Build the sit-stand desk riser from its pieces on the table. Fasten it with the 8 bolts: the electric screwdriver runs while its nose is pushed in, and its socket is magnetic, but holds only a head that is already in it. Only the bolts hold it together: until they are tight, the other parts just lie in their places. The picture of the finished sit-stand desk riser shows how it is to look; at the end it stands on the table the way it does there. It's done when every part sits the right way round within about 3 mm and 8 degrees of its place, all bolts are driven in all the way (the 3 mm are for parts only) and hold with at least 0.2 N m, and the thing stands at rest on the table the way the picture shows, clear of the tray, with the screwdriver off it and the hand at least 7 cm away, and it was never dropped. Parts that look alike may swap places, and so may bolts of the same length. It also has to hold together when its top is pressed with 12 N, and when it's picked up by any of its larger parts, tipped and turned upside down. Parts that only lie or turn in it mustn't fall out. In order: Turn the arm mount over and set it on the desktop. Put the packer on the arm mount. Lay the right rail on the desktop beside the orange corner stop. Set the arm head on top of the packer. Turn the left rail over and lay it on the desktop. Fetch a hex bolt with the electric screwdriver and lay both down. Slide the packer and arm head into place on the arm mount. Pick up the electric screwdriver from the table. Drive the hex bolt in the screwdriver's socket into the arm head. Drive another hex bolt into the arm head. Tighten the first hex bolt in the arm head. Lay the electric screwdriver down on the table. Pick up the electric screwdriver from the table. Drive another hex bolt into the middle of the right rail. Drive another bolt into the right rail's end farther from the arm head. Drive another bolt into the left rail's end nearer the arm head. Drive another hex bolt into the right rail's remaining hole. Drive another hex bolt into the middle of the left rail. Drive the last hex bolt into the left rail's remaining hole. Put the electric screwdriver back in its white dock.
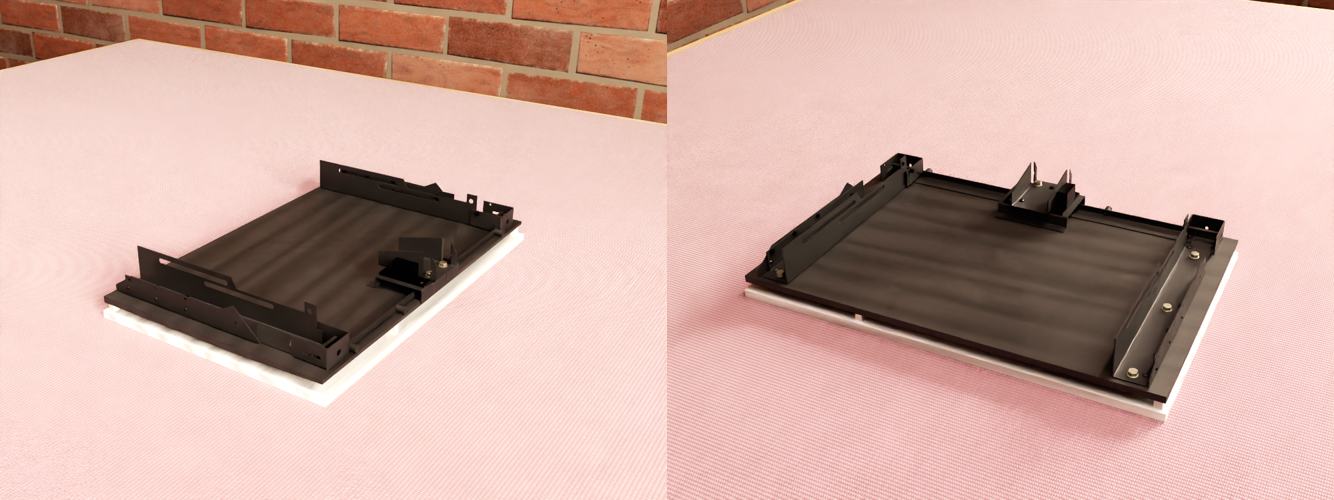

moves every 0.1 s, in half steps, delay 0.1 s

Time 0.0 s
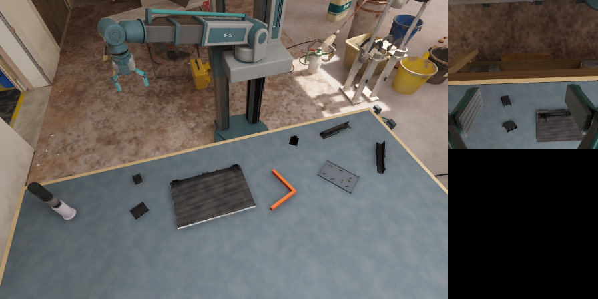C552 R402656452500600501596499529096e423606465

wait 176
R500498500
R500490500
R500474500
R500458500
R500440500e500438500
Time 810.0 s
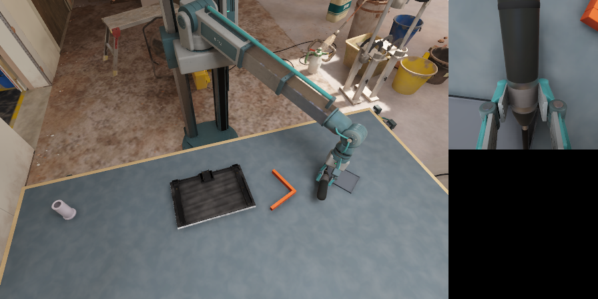C552 R598717373483596478409493540034e593657406

R498498502469480436500
R498498502469480436500
R499496504472484443500
R499494504476488455500
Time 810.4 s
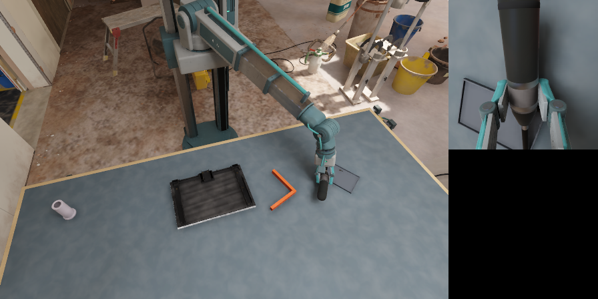C552 R599717374523590462410535528034e568660416

R498492498482490470500
R495492493
R494490487498500502500
R492484485503506522500
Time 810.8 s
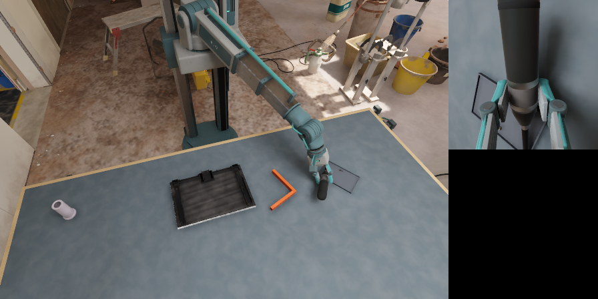C552 R598716373536583457415548521034e562663419

R494480485508514541500
R494478487509516553500
R496482488509516551500
R497484492506514540500
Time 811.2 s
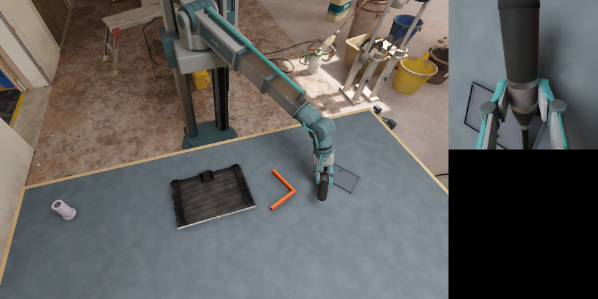C552 R597714371516590459408528528034e569658416

R499488496504510526500
hold
R500494500
hold
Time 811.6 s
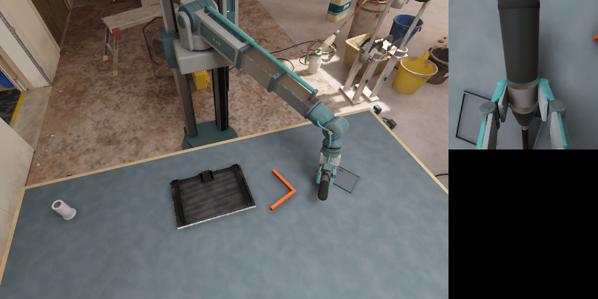C552 R597713370500592461407515534034e579655413

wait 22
R500498500501500504500
R500498502503502510500
R503500506506506517500
R505502509513512533500
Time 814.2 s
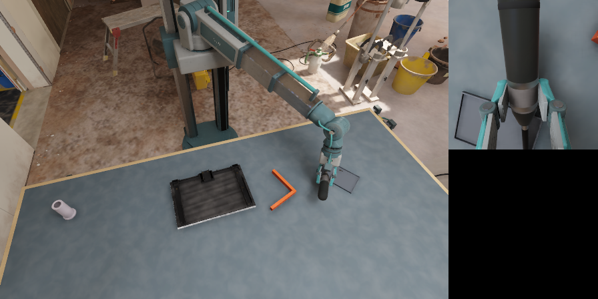C552 R597713370498592462407512534034e580655413

R506502513518518544500
R508504517521522552500
R510504517521520550500
R508502515515514534500
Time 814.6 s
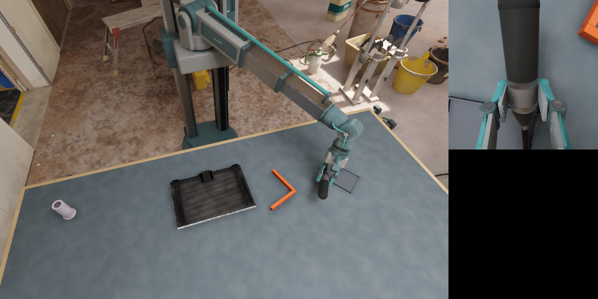C552 R597714372478593471409491541034e592656409

R506504511509508519500
R503506510509504505500
R501510506512502502500
R500512502520506513500
